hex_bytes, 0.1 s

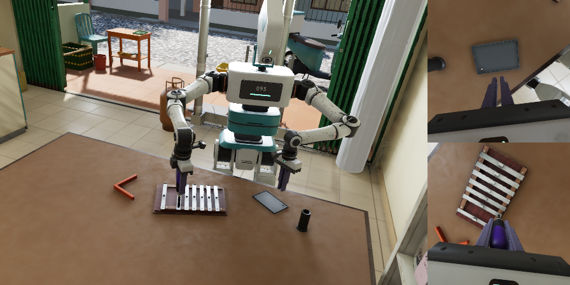R -65 809 1122, -1 99 11, 39 11 -91, 30. L 402 880 1285, 0 100 0, -60 0 80, 10. Base. Camera 1703, 4 46 89, 100 -9 0

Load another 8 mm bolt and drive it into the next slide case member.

8487CB80F79B757803D66800800800800800800EC5800800800
